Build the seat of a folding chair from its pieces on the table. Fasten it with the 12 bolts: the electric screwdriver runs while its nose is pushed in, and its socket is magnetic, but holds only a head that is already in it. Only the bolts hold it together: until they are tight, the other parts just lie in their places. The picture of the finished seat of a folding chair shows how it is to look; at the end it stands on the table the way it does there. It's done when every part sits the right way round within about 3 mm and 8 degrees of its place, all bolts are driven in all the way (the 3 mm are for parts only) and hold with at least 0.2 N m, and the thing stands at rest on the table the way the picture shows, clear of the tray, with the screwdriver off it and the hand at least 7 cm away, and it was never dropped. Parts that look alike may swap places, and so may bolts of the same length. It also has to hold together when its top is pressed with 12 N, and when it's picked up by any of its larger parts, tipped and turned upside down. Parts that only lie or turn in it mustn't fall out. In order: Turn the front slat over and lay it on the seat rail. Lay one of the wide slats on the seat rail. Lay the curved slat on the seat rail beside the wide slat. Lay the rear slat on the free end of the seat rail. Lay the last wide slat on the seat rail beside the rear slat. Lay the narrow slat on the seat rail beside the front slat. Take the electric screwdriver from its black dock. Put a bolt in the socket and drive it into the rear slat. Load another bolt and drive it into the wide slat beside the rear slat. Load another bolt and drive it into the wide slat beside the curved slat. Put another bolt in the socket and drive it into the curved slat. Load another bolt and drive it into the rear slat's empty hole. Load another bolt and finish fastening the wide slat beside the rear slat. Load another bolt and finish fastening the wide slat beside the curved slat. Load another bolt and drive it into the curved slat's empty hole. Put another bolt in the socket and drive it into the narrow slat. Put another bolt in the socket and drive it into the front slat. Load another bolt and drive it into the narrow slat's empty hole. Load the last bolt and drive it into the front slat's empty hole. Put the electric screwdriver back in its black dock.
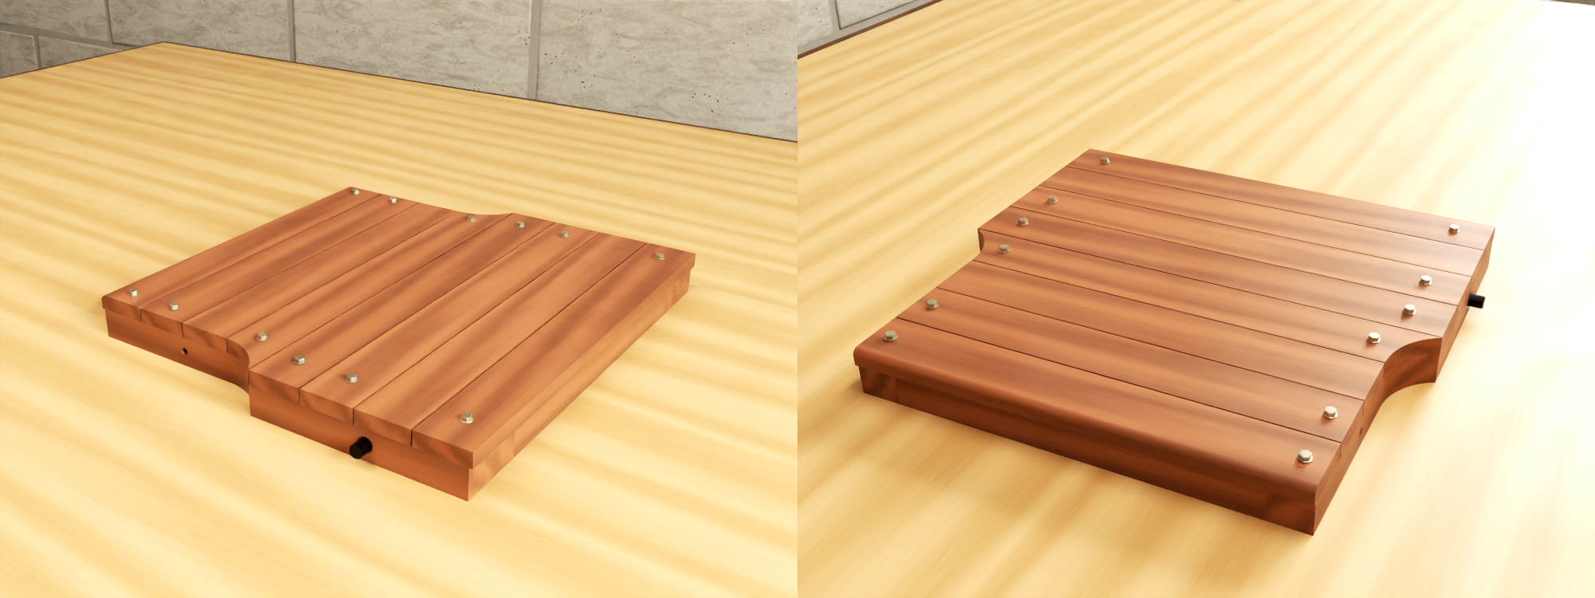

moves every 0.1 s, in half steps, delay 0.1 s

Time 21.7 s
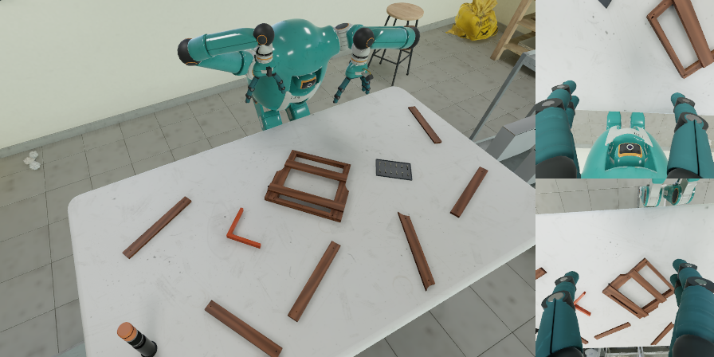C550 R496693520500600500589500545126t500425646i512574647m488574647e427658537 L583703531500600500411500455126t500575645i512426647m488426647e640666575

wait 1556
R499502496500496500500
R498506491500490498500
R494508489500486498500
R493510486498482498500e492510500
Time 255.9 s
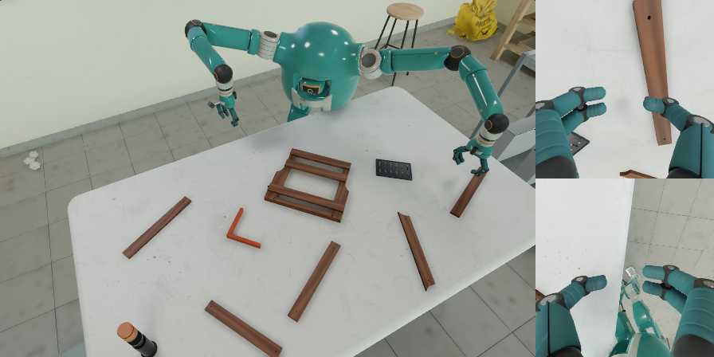C550 R455737533499600500440499580044t500469630i512530631m488530631e421669599 L704754474499600501557501418046t500532630i512469630m488469630e680674539

L563538493498468498500
L544538495498478498500
L525536497500486498500
L513534499
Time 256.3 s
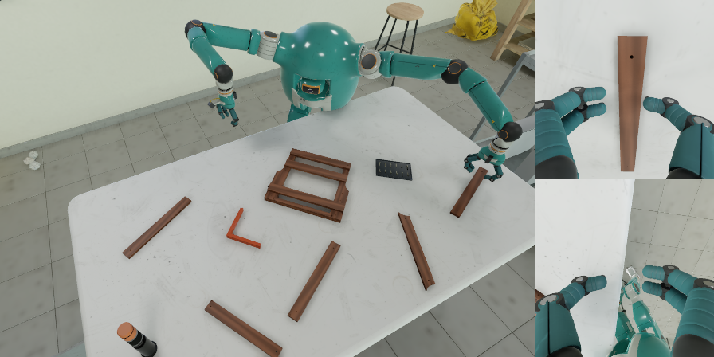C550 R455737533499600500440499580044t500469630i512530631m488530631e421669599 L716762472500600500573500432046t500532630i512469630m488469630e678683532

L504526499498498500500
L500518500
L500512502500500500500
L500508500
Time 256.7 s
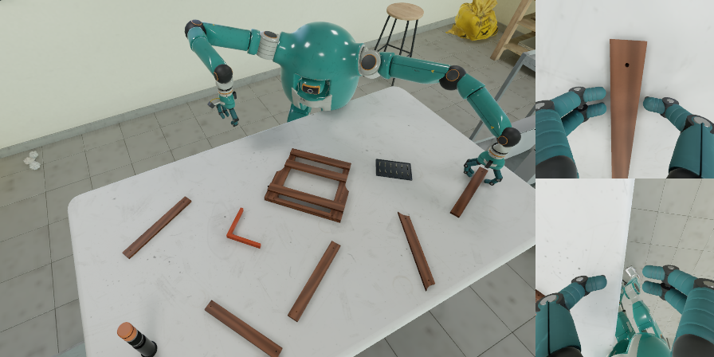C550 R455737533499600500440499580044t500469630i512530631m488530631e421669599 L717768472500600500575500433046t500532630i512469630m488469630e678685531

hold
hold
hold
hold
Lm500500501
hold
Li500500501
hold
hold
hold
hold
Lm500499500
hold
hold
hold
hold
Li500499500
hold
hold
Lm500499501
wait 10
Li500500501
hold
hold
hold
hold
hold
hold
Lm500500501
hold
hold
hold
Lm500499500
Lt500495500i500504500m500503500
Lt500493500i500505500m500505500
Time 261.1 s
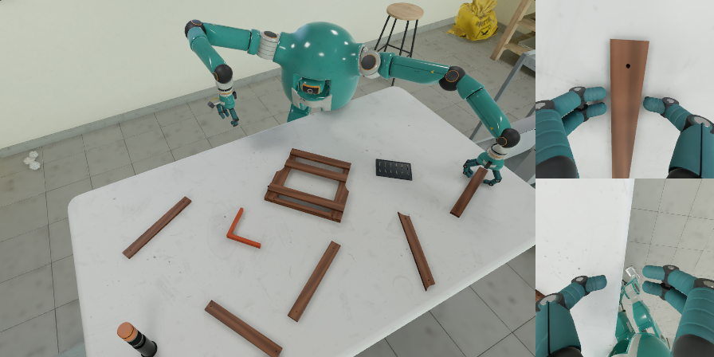C550 R455737533499600500440499580044t500469630i512530631m488530631e421669599 L717768472500600500575500433045t500532630i512469631m488469631e678686531

L500502498i500505500m500505500
Li500505500m500505500
Lt500503500i500505500m500505500
Li500501500m500505500
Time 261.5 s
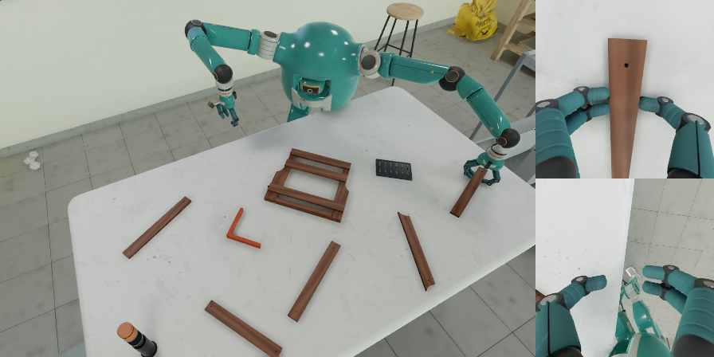C550 R455737533499600500440499580044t500469630i512530631m488530631e421669599 L717768472500600500575500433034t500526630i512474631m488474631e678686531

Lt500499499i500502499m500501499
Lt500491496i500507497m500506497
Lt500484493i500512495m500511495
Lt500484492i500513494m500513494
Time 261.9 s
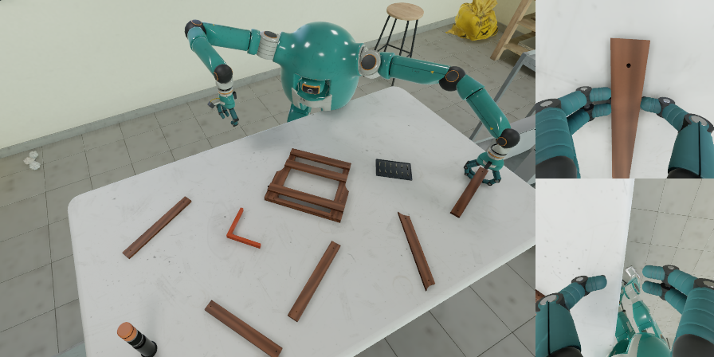C550 R455737533499600500440499580044t500469630i512530631m488530631e421669599 L717768472500600500575500433031t500526629i512477630m488477630e678686531

Lt500484493i500514494m500514494
Lt500484493
hold
Lt500483492
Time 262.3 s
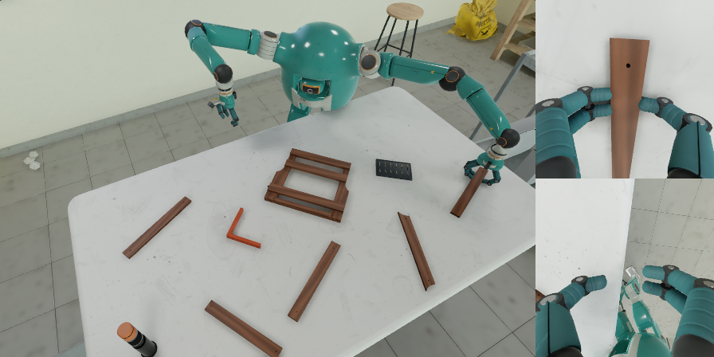C550 R455737533499600500440499580044t500469630i512530631m488530631e421669599 L717768472500600500575500433030t500525629i512478629m488478629e678686531

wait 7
L500496500
L502492500
L502486500m500513495
L500480502
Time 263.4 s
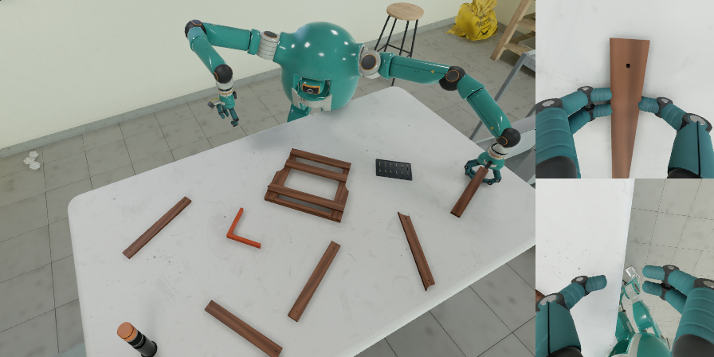C550 R455737533499600500440499580044t500469630i512530631m488530631e421669599 L717767472500600500575500433030t500525629i512478629m488478630e678685531

L498468502m500514495
L498458500
L498448500498502500500m500514494
L492442498498504500500
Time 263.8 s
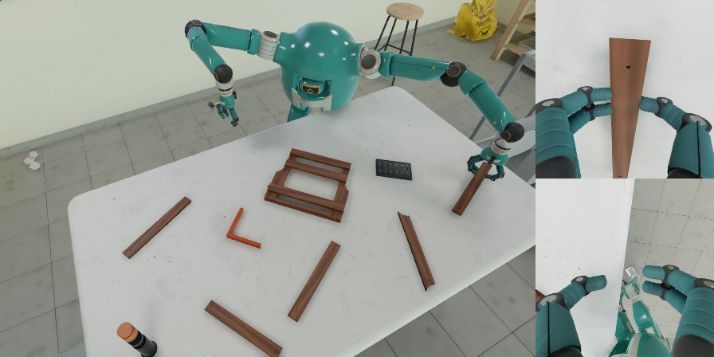C550 R455737533499600500440499580044t500469630i512530631m488530631e421669599 L717758472500600500574500433030t500525629i512478629m488478630e679680534

L482438500494510501500
L466440499488520499500
L449440499480530498500i500513495e512444566
L433442498476538497500
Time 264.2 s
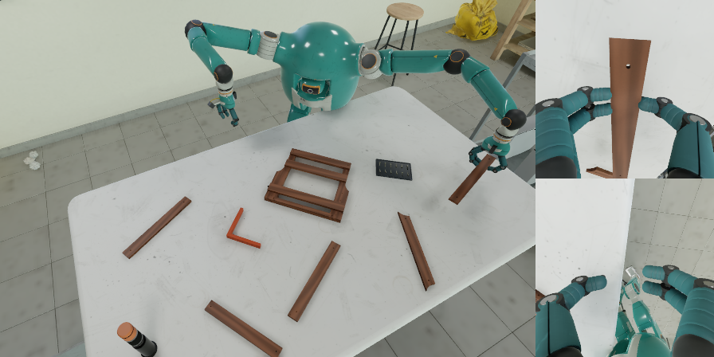C550 R455737533499600500440499580044t500469630i512530631m488530631e421670599 L710745472501600491564492424030t500525629i512478629m488478630e680670544

L423444496472544496500
L420444493471546492500
L416450492470548489500
L416454492470548487500e503474562
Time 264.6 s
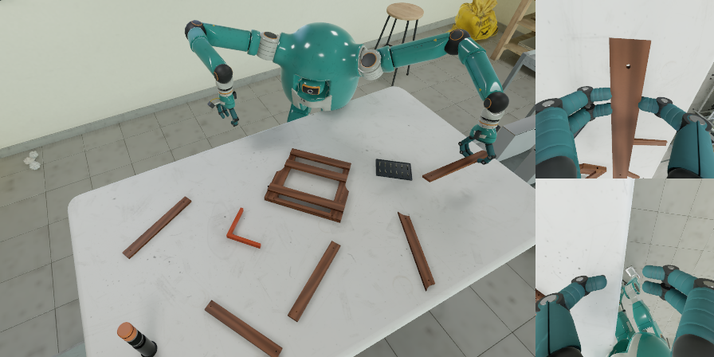C550 R455737533499600500440499580044t500469630i512530631m488530631e421670599 L695735470501596473538474411030t500525629i512478629m488478630e681662556

L413458494468546485500
L413462494469544483500
L413466494470544479500
L413464494469542475500m500514493
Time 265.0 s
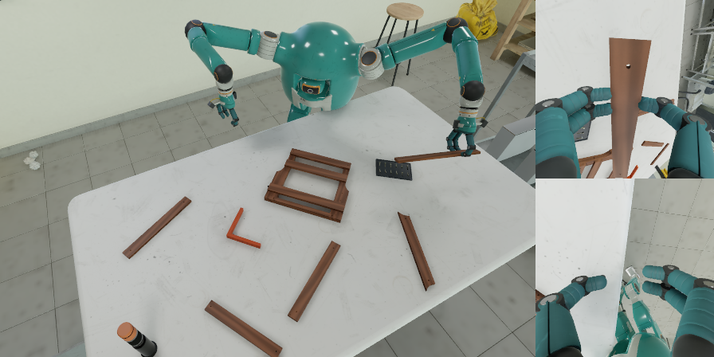C550 R455737533499600500440499580044t500469630i512530631m488530631e421669599 L674725468501586448497448414030t500525629i512478629m488478630e680655570

L413466494469542473500e492486527
L413470494469540471500
L413472494470538469500e494492509
L413476496470536469500
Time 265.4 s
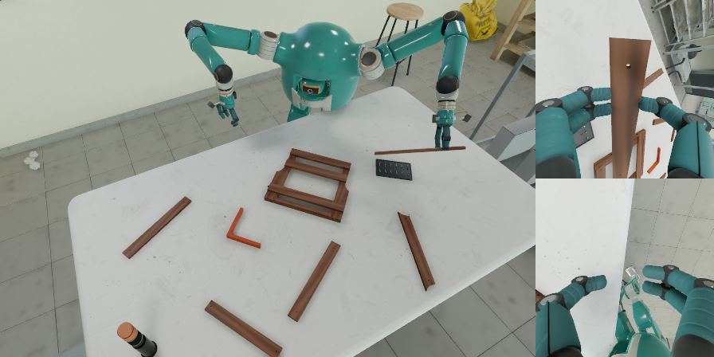C550 R455737533499600500440499580044t500469630i512530631m488530631e421669599 L658718466500573432465436431030t500525629i512478629m488478630e679652573

L423478496471530471500
L435484496475524474500
L454488496482518480500
L468492497487512485500i500513496
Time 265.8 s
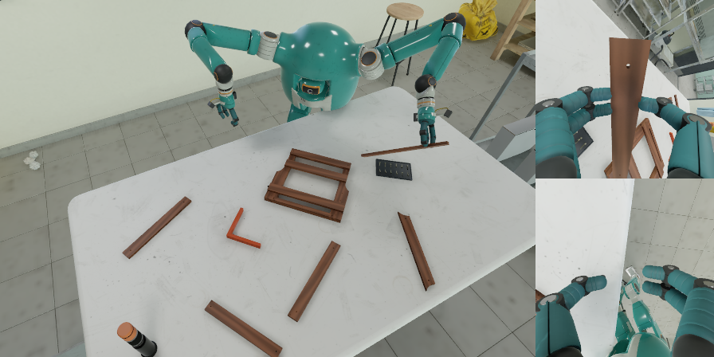C550 R455737533499600500440499580044t500469630i512530631m488530631e421670599 L642714465499559419439435454030t500525629i512478629m488478630e679654572

L484496499493506492500t500483491
hold
Li500513495
hold
hold
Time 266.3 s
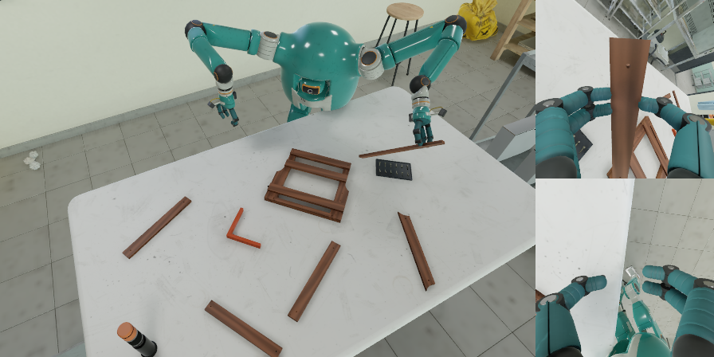C550 R455737533499600500440499580044t500469630i512530631m488530631e421670599 L639713465498556417434437459030t500525629i512478630m488478630e680655571

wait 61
L496498499500502498500
L488494499502506492500
L475486501505512485500
L456478503511518476500
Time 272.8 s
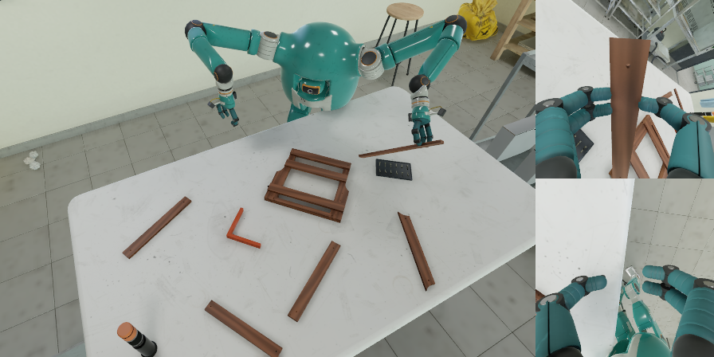C550 R455737533499600500440499580044t500469630i512530631m488530631e421670599 L636711465498557418429442461030t500525629i512478630m488478630e679654569

L440472503515524468500
L428468501517530461500e497510438
L420468501518536457500
L418474503519538457500
